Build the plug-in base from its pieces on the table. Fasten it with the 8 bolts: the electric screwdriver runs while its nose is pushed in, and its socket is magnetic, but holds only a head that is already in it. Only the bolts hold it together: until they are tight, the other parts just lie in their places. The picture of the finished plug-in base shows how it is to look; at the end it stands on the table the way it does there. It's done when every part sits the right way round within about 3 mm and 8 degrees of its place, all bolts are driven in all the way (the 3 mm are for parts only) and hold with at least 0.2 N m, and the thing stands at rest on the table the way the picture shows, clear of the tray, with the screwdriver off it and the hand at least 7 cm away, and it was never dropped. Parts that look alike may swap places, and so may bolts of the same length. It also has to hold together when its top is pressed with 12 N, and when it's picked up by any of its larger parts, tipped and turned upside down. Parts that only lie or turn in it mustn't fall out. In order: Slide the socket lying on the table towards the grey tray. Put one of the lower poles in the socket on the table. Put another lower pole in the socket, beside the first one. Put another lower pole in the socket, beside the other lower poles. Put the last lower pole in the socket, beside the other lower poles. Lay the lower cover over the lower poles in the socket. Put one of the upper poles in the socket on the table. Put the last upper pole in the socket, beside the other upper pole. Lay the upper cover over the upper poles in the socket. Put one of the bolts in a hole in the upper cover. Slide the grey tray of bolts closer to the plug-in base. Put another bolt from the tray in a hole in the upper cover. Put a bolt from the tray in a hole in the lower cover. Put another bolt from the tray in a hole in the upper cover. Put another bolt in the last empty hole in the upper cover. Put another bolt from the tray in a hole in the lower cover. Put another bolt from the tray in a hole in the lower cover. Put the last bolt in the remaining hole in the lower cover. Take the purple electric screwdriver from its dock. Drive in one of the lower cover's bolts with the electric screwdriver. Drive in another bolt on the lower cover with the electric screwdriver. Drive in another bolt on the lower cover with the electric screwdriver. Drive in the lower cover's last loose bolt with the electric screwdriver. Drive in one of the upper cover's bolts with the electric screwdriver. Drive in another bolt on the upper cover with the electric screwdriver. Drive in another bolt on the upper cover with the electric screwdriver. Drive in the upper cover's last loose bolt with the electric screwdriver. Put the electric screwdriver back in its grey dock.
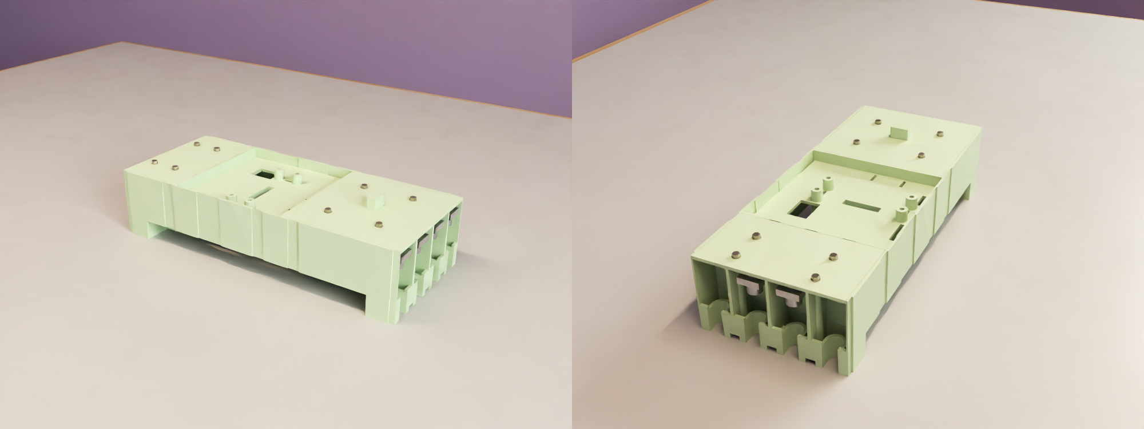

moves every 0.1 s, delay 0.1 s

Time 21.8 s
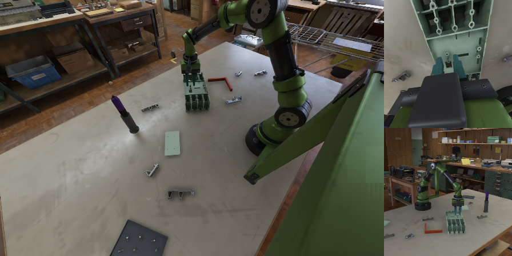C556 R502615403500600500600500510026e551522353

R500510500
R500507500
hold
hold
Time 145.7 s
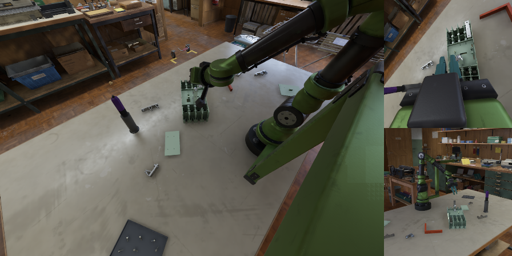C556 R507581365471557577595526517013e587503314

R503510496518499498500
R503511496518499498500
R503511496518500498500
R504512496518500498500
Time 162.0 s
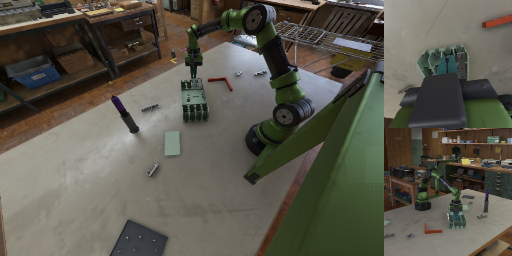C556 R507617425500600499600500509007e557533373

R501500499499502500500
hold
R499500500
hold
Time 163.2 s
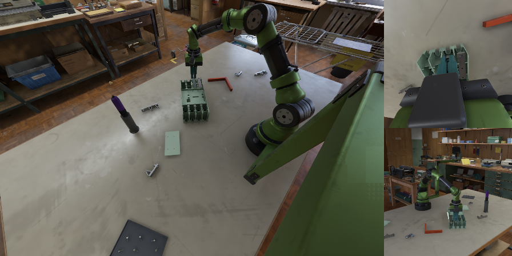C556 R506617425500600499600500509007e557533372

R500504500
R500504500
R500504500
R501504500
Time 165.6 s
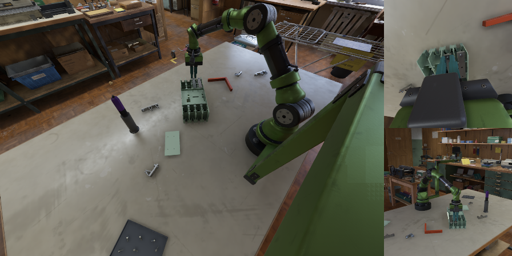C556 R506615425500600498600500509010e557532372

R500492500
hold
hold
hold
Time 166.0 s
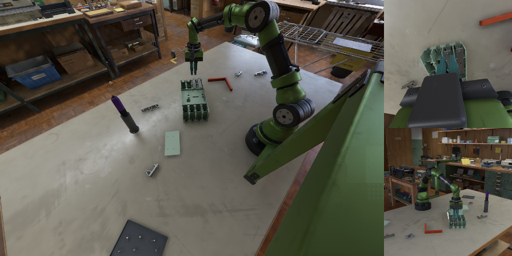C556 R506611425500600499600500509010e558531371

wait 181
R500500500500500500507
R503500501501501499500
R508500503501503498531
R517500505501505498500
R526500507502507497522
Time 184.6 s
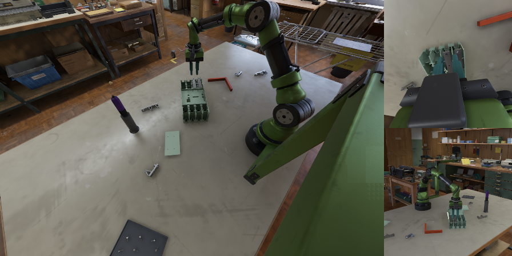C556 R508611425501600499600499507030e558531371

R532500509504509495500
R537502510505511494500
R543501511505513493500
R548501511506514493500
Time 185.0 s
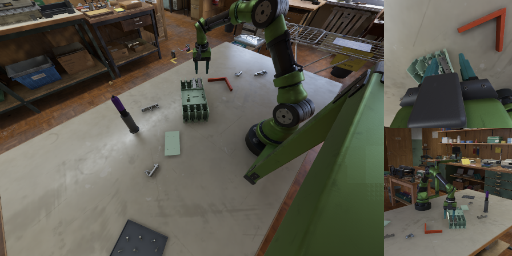C556 R522611429508600504599493493052e562527369

R549500511507515493500
R549500511507515493500
R548500510508514493500e510493496
R548501511508514493500
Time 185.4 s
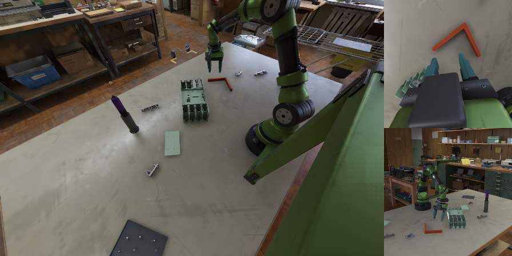C556 R543611434520597511594484470052e566523366

R549501512508514494500
R549500513509513494500
R549499514509513494500
R548499514509513494500
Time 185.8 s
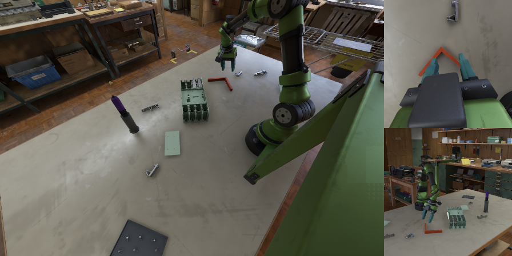C556 R564612439532593518584481449052e569520365

R548500514509512494500
R548499514510511495500
R548500514510511495500
R548501515510511495500
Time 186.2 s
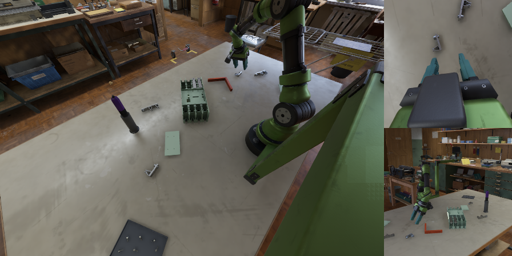C556 R586611446543587523571483432052e571521367

R549501516510511495500
R551500516511510495500e508508511
R552500515511510495500
R550501514510509496500
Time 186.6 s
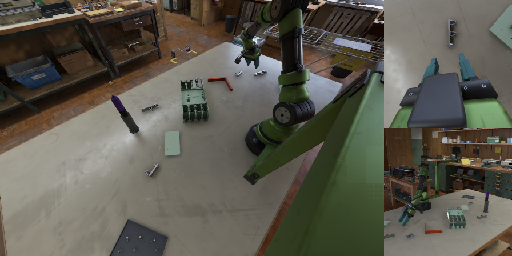C556 R608612452553580528558490419052e574524371

R541505511509507497500
R530512508507505497500
R517514505504503498500
R506513502
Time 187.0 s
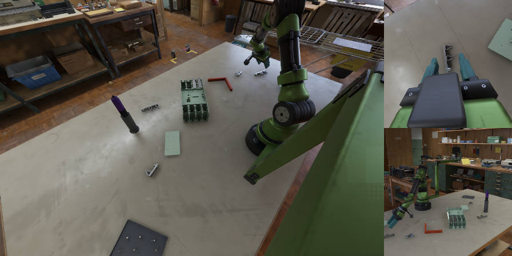C556 R626614457561573532548499412052e576529377

R501508500
hold
hold
hold
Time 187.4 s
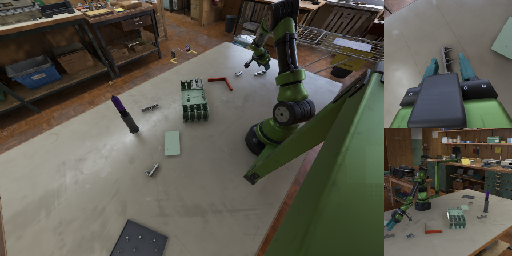C556 R628618458561572532547500412052e575531379

hold
hold
R500501500
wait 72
R501503501
R502507502
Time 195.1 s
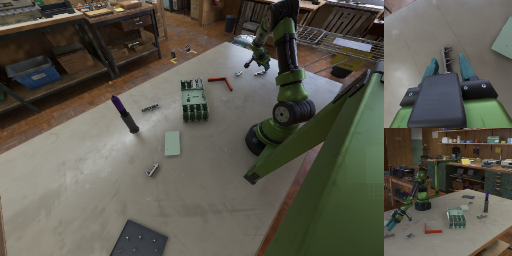C556 R627618458561572532547500412052e575531379

R505514504
R508519506500499500500
R508520505
R505518503
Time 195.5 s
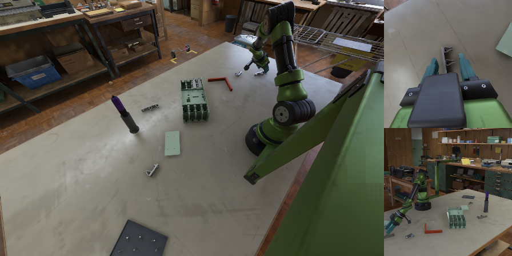C556 R630624459561572532547499412052e576535382

R502515502
R501512501
R500508500
R500503500
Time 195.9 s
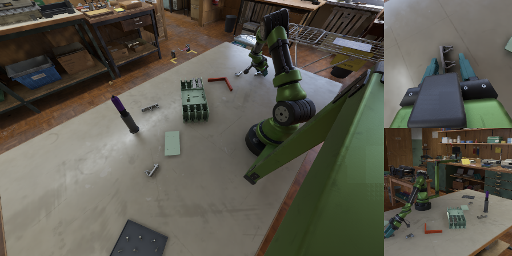C556 R631631460561572532547499412052e576540385

R500501500
R500501500500500500460
R500501500500500500460
R500500500500500500460
hold
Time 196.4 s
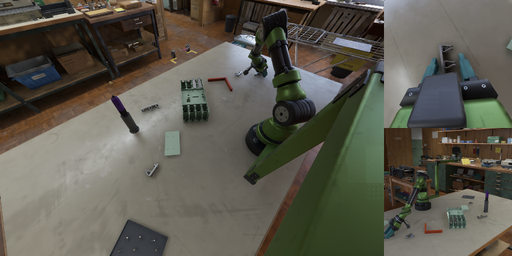C556 R631632460561572533547500412052e575541385

R500500500500500500460
R500500501500500500490
R500500500500500500490
R500500500500499500490
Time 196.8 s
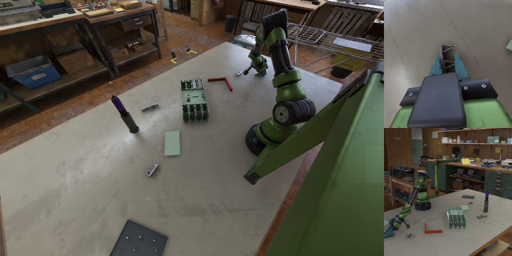C556 R631632460561572532547499412032e576541385

R500500500500500500490
hold
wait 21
R499498501
R499494501
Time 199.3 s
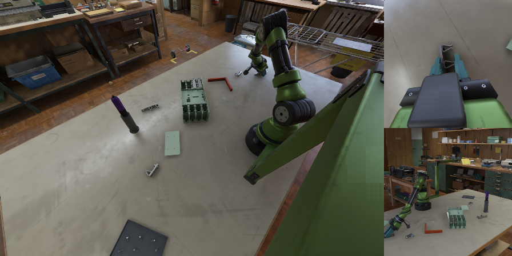C556 R631632460561572532547499412032e576541385

R499486500500499500500
R497479499499499500500
R490476498496497500500
R481477495492495499500
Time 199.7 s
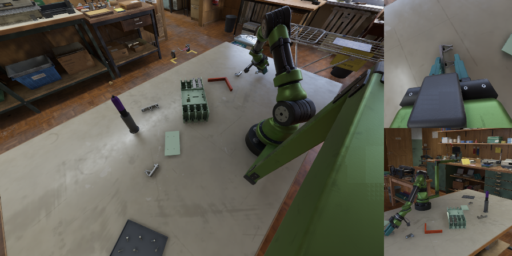C556 R630626460561573532548499412032e576537383

R473479493489493498500
R468481493487491498500
R466483492487490498500e498488490
R465484491486490498500
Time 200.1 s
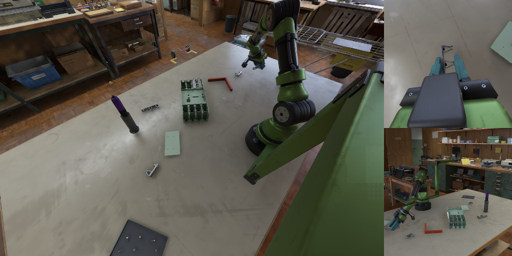C556 R619617458559576527557485419032e575531378

R465484490486490498500
R464485488486489499500
R465487487486489499500
R466487487487490498500
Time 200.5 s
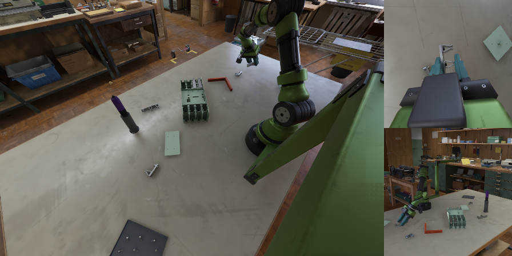C556 R604610453557579521568467435032e573526374

R466488487487490498500
R466489486487489499500
R466489484487488499500
R466490483487488499500
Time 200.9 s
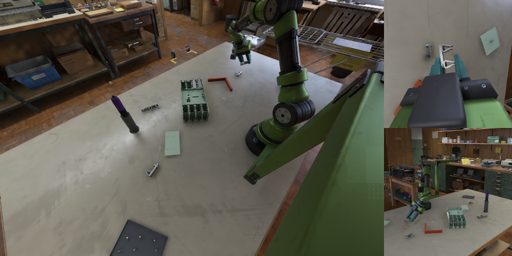C556 R589605447556581514577455455032e569524370

R466491482486489499500
R466492481486489499500
R466493480487488499500
R468494480488488499500
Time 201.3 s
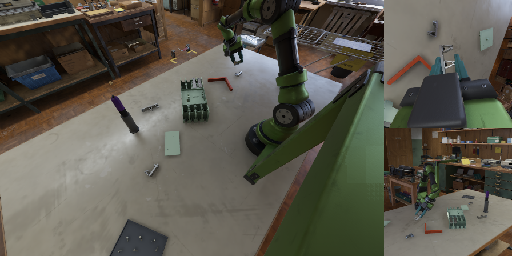C556 R574601439556583507582447479032e565523367

R469495480487488499500
R469495479487488499500
R471494478487488499500
R472494477488488499500
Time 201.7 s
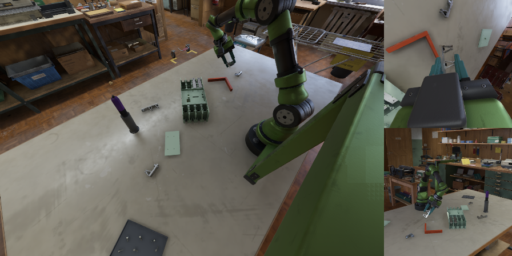C556 R560598430556583502583444506032e560523364

R473495476488488498500
R474496476488488498500
R475497477488488499500
R475498475488488499500e493502497
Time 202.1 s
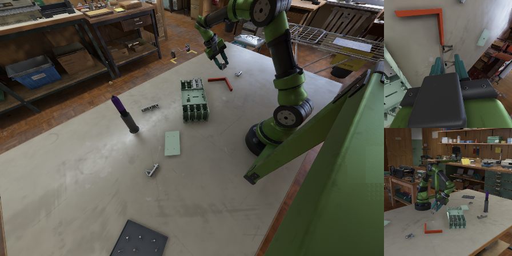C556 R548596420558581497578445531032e556523361

R476499474487488499500
R477500474488488499500
R478500474488488499500
R480501474488488498500
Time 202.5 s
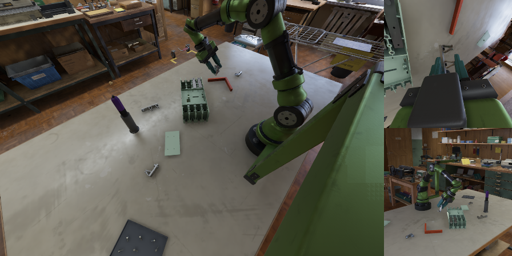C556 R537596408560579494569452555032e553524359

R481502474488488498500
R481502473487488498500
R482503473487488499500
R482504474487489499500
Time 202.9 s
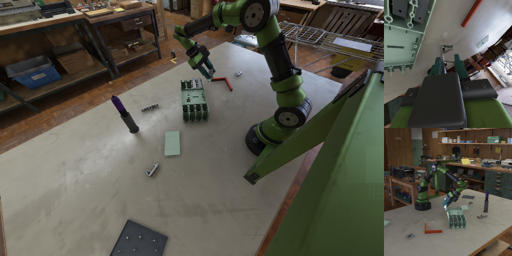C556 R528596397564576491555463574032e548525356

R483505474487489498500
R484505473487488499500
R485505473487488499500
R486507474487489499500
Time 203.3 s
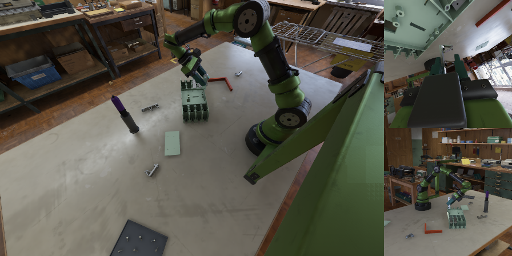C556 R521598385567573488540478589032e543527354

R489510477489491499500
R492513483492494499500
R495513490495496500500
R497510496
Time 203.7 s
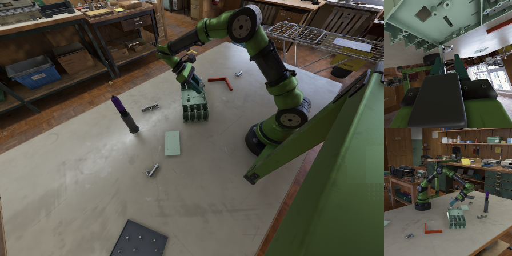C556 R516603375571569486527493596032e539530352

R500506499500500500500
R500503501
hold
hold
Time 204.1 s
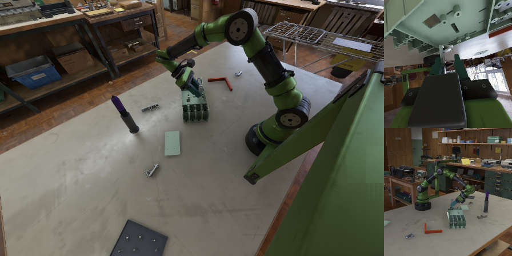C556 R515606374571569486525494597032e538532353

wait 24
R501500500
R502502500
R502504500500501501500
R502505500
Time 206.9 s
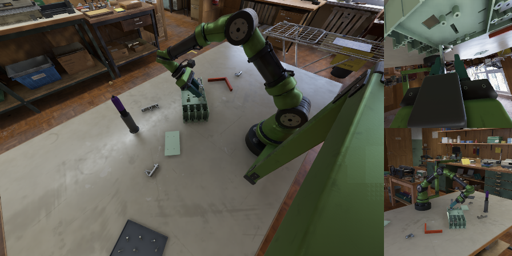C556 R516607374570570486526494596032e538532353

R501505500
R500504500
R500503501
R500502501
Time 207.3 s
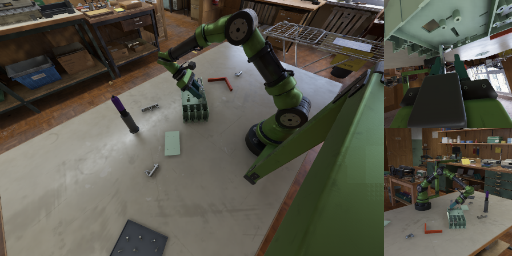C556 R516609374570570485526494596032e538532354

R500502500
hold
R500501500
hold
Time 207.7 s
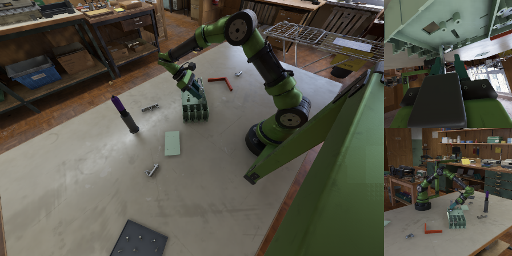C556 R516609374570570485526494596032e538532354

R500501500
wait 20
R500501500499500500520
hold
hold
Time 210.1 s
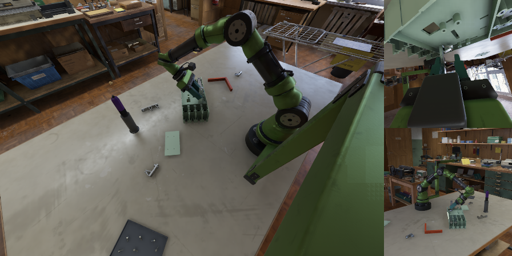C556 R516610375570570485526495596032e538533354

hold
hold
hold
hold
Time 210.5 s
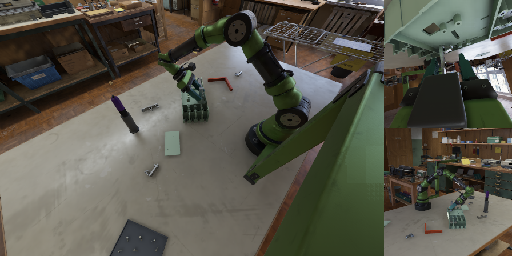C556 R516610374570570485526495596052e538533354

R498499501
R495496502
R491491502
R487486503501500500489
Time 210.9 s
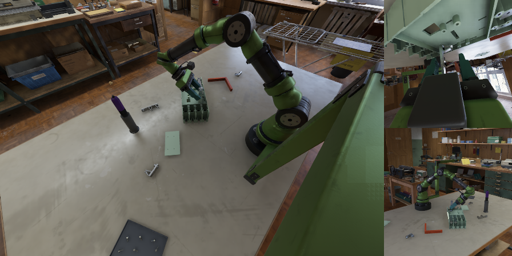C556 R515608375570570485526495596052e538533354

R485482503502501501500
R486480503503501501466
R489478502505502502500
R492477502507503503469
